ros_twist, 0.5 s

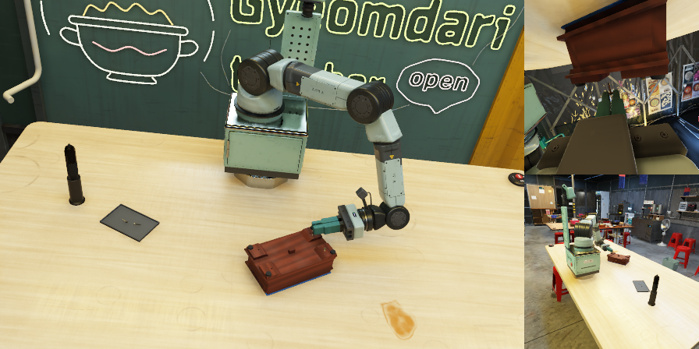R 382 163 875, 21 -96 -17, 98 22 0, 6. Camera 1511 -35 1917, -79 2 -61, -4 99 9

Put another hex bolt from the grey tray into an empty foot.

twist: {linear: {x: -0.023, y: -0.004, z: -0.007}, angular: {x: 0.00, y: 0.00, z: 0.00}}
gripper: {position: 0.000}
